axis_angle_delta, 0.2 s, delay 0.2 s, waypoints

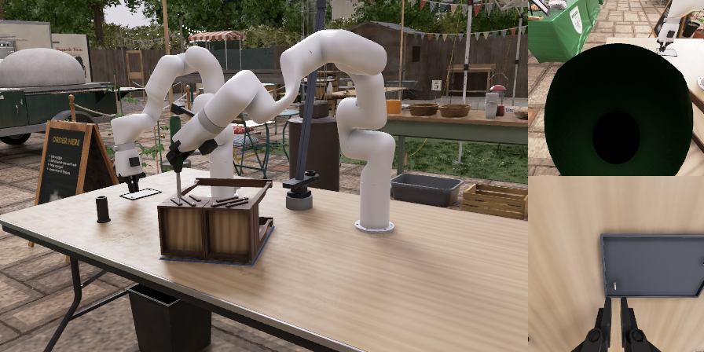R 268 -629 53, 2 19 -98, -100 7 0, 11. L 585 -1 302, 3 -78 -62, -100 -4 0, 29. Camera 1466 958 544, -77 -59 -23, -60 80 -3

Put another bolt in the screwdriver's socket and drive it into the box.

right position: 0.1 0.0 0.0
left position: 0.0 0.0 -1.0; rotation: -0.47 0.83 0.30 0.1; gripper: 0.0
